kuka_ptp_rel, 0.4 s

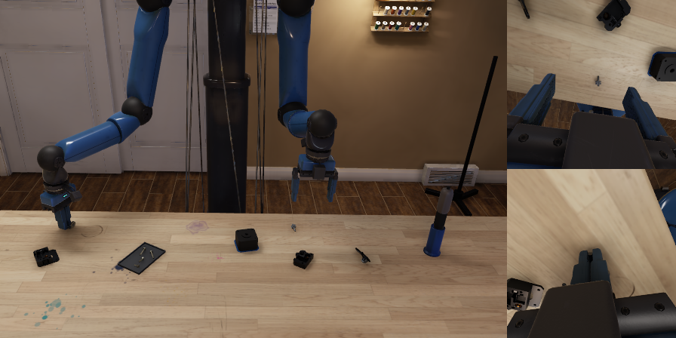R joints 38 11 77 0 -88 78, 415 -477 20, 0 0 -100, -90 43 0, 5. L joints 8 4 110 3 -113 -4, 454 262 155, 4 -4 -100, 6 -100 4, 94. Torso joints 737. Base. Camera 1616 54 877, -88 3 -48, 2 100 3

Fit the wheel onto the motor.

R: PTP_REL {A1 -0.65, A2 -2.61, A3 9.83, A4 1.28, A5 -5.02, A6 -0.92}
R: GRIP(0.5)
L: PTP_REL {A1 0.24, A2 -5.21, A3 4.59, A4 10.67, A5 7.58, A6 23.33}
L: GRIP(73.3)
